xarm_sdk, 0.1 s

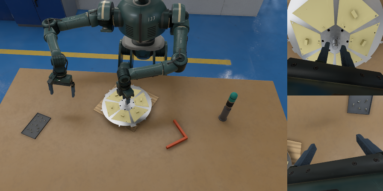R 483 -414 132, 26 -9 -96, -3 -100 9, 110. L 466 -59 86, -1 1 -100, 78 62 0, 30. Base. Camera 1258 98 1173, -60 -4 -80, -7 100 0
right.set_servo_cartesian([483.4, -414.5, 132.0, 174.7, -15.2, -0.2])
right.set_gripper_position(849)
left.set_servo_cartesian([466.1, -58.6, 85.9, -179.8, -0.7, 128.7])
left.set_gripper_position(235)
base.move(0.0, 0.0, 0.0)

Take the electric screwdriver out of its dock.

right.set_servo_cartesian([515.5, -455.0, 129.7, 175.3, -19.7, -5.9])
left.set_servo_cartesian([466.9, -54.5, 103.9, -179.8, -0.7, 130.7])
left.set_gripper_position(451)
base.move(0.0, 0.1, 0.0)
